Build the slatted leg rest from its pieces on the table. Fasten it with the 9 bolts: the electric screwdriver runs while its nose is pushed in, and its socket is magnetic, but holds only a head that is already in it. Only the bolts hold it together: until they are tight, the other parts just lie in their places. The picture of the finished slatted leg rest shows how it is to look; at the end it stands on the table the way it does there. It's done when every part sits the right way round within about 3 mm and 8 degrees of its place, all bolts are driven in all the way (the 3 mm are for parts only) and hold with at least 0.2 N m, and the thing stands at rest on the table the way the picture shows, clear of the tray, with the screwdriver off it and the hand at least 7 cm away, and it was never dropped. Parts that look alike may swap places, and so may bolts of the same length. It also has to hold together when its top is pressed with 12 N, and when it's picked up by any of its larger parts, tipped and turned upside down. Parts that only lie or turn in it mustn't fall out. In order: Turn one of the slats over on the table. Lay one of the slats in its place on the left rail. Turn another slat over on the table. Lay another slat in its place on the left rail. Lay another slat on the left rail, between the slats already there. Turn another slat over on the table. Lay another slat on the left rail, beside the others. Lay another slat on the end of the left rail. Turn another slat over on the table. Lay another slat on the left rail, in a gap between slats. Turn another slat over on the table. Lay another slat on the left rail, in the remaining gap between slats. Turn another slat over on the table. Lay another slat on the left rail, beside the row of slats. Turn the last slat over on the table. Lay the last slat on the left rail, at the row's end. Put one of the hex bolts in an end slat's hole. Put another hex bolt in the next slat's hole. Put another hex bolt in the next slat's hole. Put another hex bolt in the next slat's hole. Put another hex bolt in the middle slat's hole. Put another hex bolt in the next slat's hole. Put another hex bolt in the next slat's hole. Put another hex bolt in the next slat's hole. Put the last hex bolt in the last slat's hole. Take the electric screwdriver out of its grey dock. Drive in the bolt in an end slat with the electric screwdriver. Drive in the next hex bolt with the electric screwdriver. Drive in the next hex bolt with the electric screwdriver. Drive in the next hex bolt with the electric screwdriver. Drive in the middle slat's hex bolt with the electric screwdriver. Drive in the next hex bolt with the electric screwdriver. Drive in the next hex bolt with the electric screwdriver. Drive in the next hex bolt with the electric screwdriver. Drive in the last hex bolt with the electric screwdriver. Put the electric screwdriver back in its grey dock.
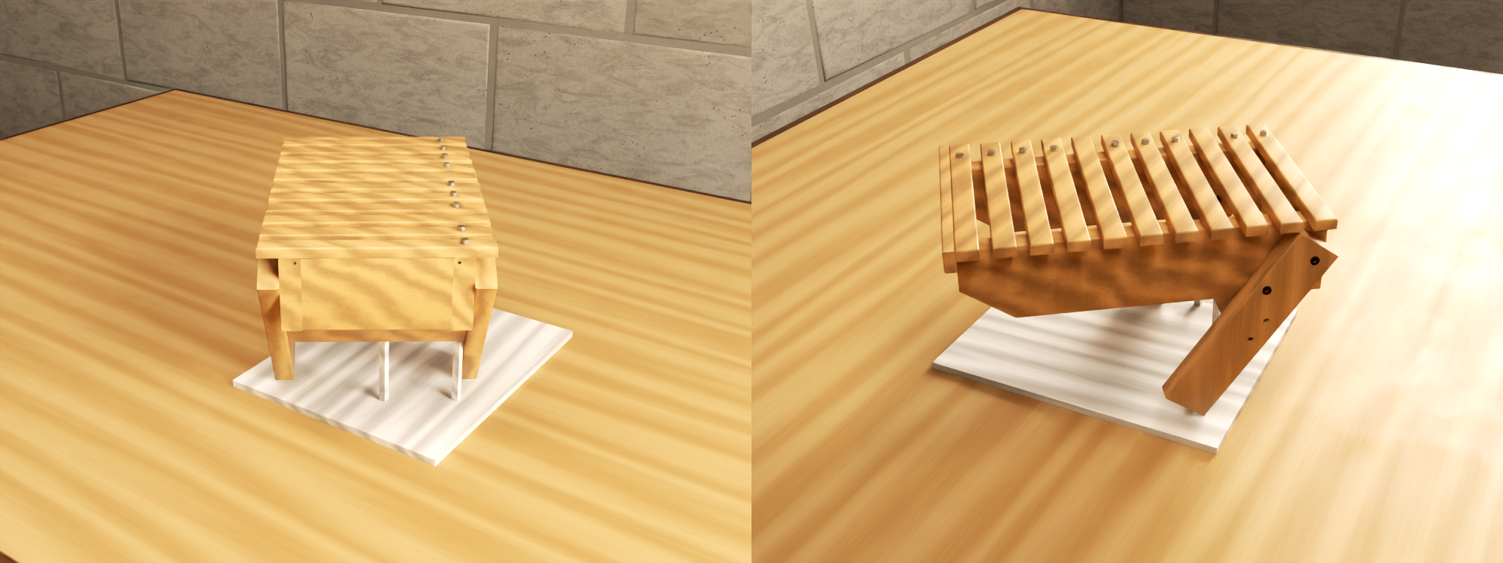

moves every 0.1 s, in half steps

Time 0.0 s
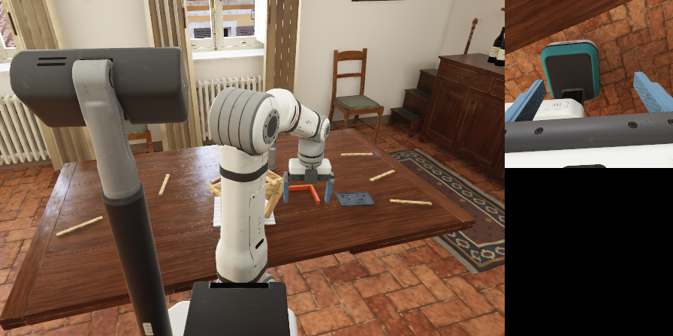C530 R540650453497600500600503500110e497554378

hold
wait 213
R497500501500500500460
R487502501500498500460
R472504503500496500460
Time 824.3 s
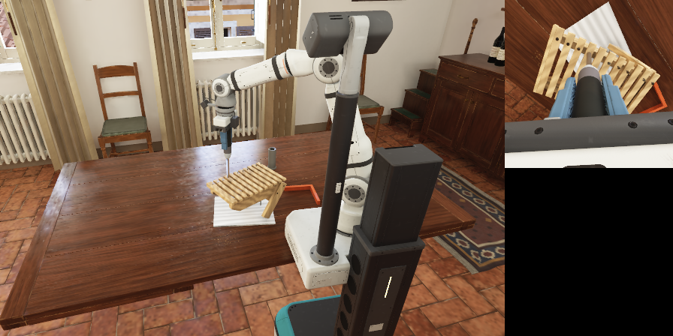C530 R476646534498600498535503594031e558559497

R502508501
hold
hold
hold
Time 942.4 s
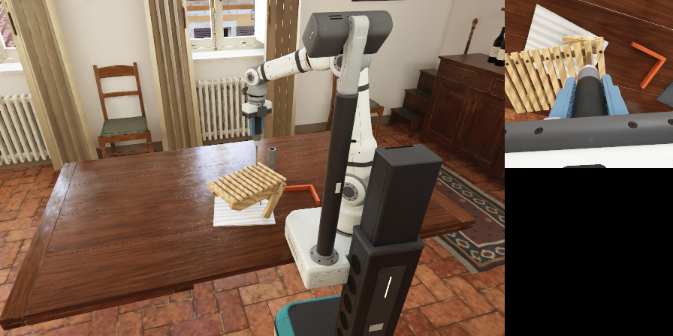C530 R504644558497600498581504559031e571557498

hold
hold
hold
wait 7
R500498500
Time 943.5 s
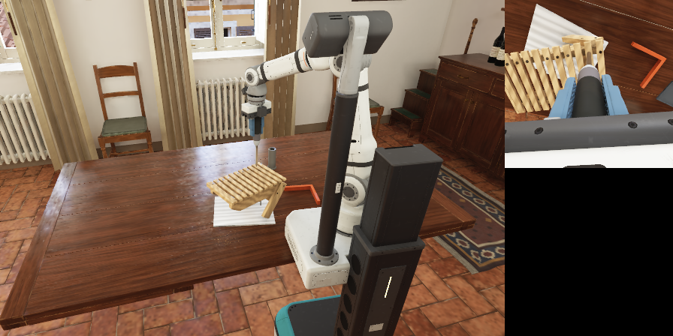C530 R504644558498600498581503559031e571557499

hold
hold
hold
R501496503
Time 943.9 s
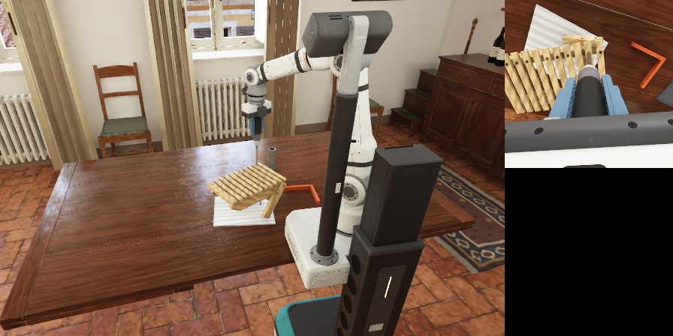C530 R504644558498600498581503559031e571557499

hold
R500498500
hold
hold
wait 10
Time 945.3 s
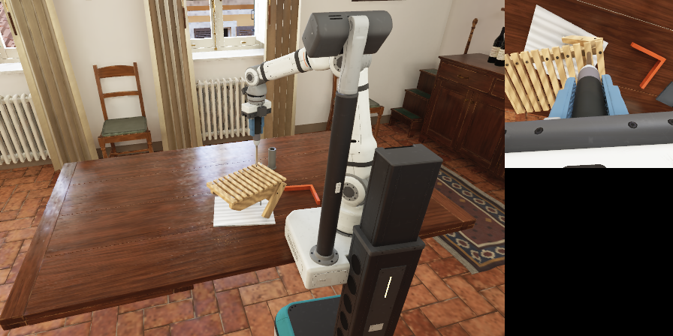C530 R504644558498600498581503559031e571557499

R501500498
hold
hold
hold
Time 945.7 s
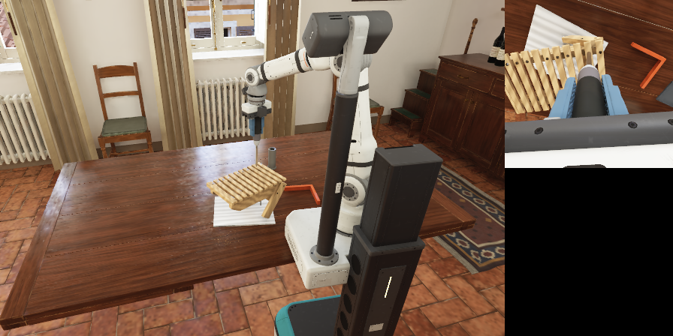C530 R504644558497600498581503559031e571557498

R500502500
hold
R500500500
hold
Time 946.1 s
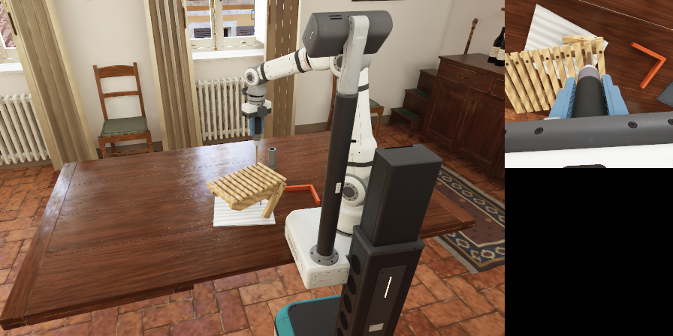C530 R504644558498600498581503559031e571557498

hold
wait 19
R502498501
R502496501
hold
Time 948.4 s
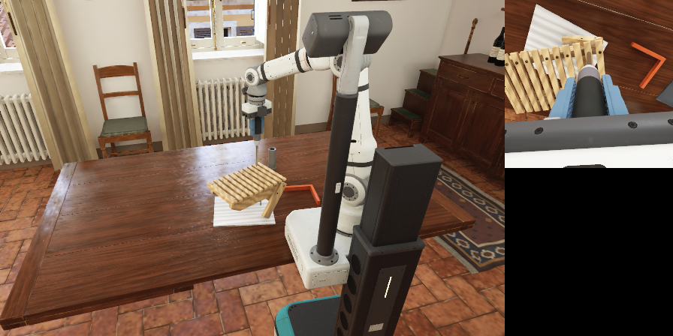C530 R504644558498600498581503559031e571557498

hold
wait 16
R499498497
R499500497
hold
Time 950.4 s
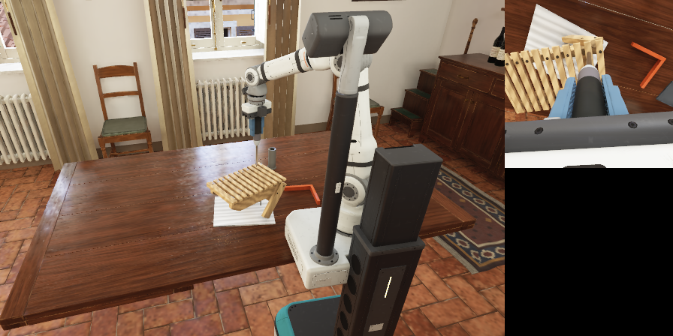C530 R504644557498600498581503559031e571557498

R500500500
R500500500
hold
R501500498
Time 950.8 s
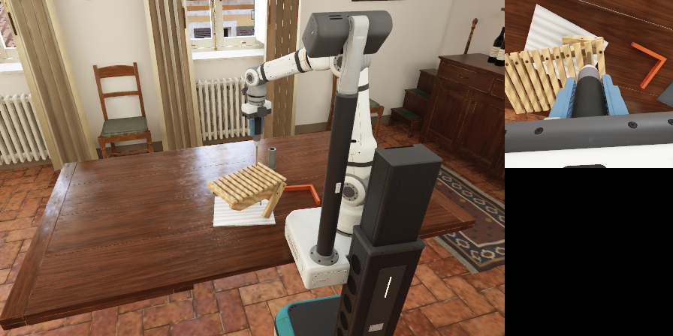C530 R504644557498600498581503559031e571557498

R501500498
R501500498
hold
R499502497
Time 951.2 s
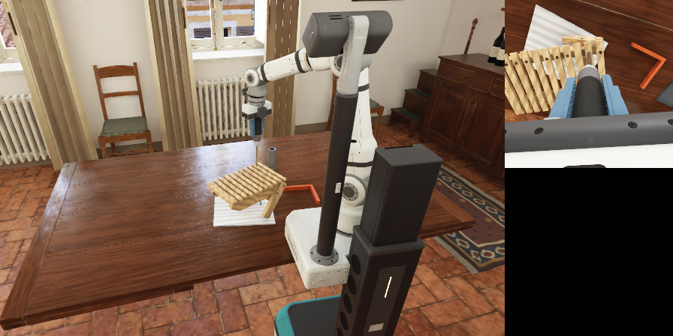C530 R504644557498600498581503559031e571556498

hold
hold
R500502500
hold
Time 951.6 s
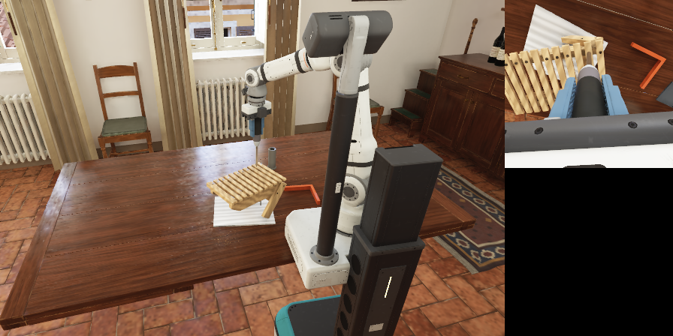C530 R504644557498600499581503559031e571556498

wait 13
R500506500
hold
R500506500
hold
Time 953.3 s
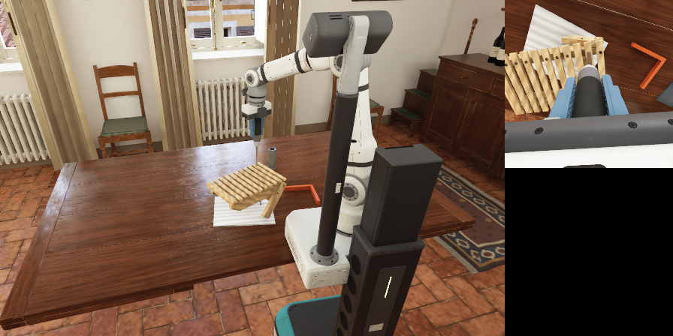C530 R504645557498600498581503559031e571557498

R501506498
hold
R500506500
R500508500
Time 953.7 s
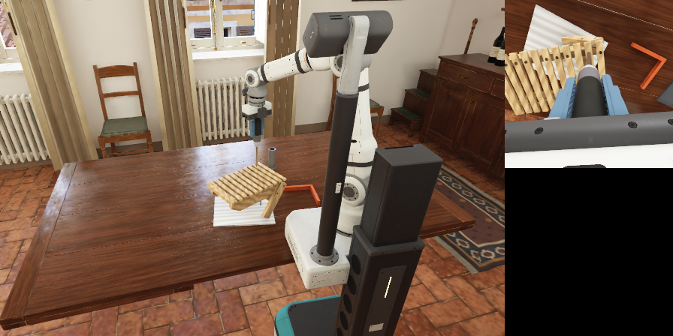C530 R504645557497600498581503559031e571557498

hold
hold
hold
hold
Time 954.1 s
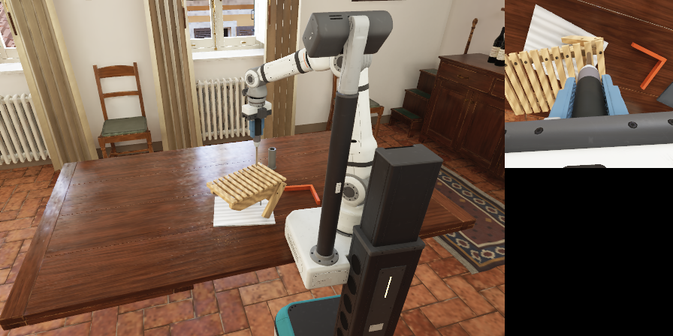C530 R504645557497600498581503559031e571557498

hold
hold
R499508497
hold
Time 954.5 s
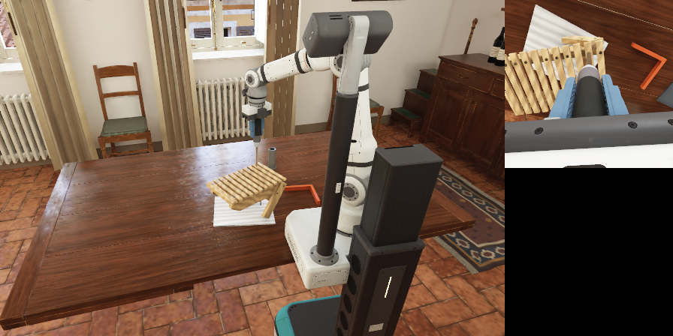C530 R504645557498600499581503559031e571557498

hold
R500506500
hold
R500508500
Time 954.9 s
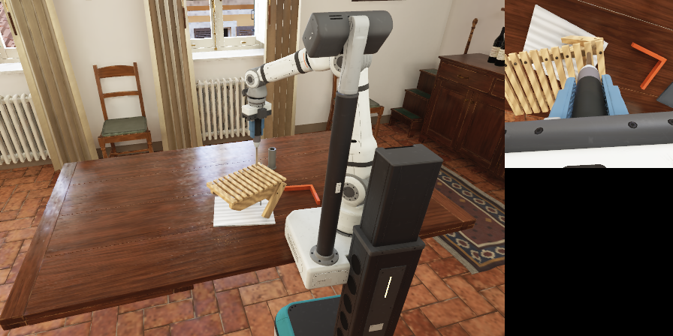C530 R504645557498600499581503559031e571557498

hold
hold
hold
hold
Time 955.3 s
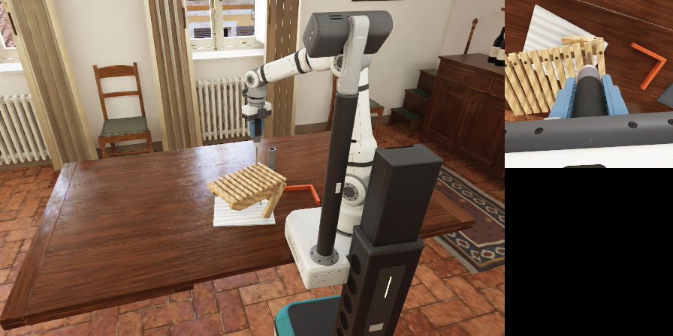C530 R504646557498600499581503559031e571557498

hold
R500508500
hold
hold
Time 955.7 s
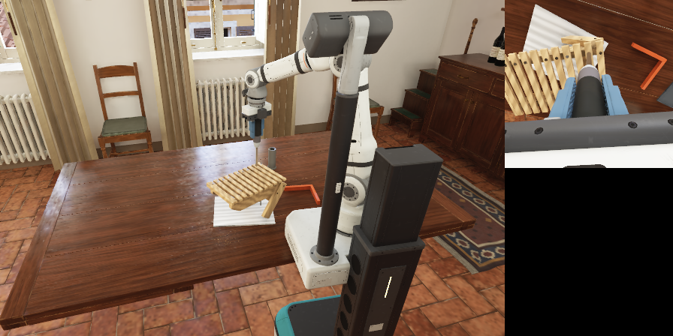C530 R504646557498600498581503559031e571557499

hold
hold
hold
R501508498
